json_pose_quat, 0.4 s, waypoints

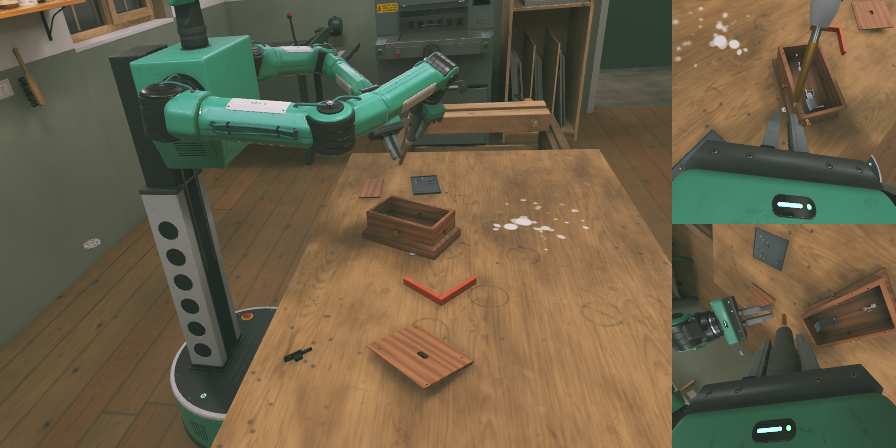R 619 110 320, -34 42 -84, 55 -65 -54, 35. L 549 216 199, 43 -51 -74, -77 -64 0, 12. Base. Camera 738 -1306 801, -23 85 -48, 97 21 -10
{"right": {"position": [0.619, 0.110, 0.320], "rotation": [0.263, -0.902, -0.329, 0.091], "gripper": 0.035}, "left": {"position": [0.549, 0.216, 0.199], "rotation": [0.151, 0.846, -0.394, 0.325], "gripper": 0.012}, "base": [0.000, 0.000, 0.000]}

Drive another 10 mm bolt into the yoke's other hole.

{"right": {"position": [0.563, 0.076, 0.271], "rotation": [0.039, -0.939, -0.343, 0.009], "gripper": 0.000}, "left": {"position": [0.554, 0.282, 0.174], "rotation": [0.137, 0.912, -0.309, 0.234], "gripper": 0.015}}
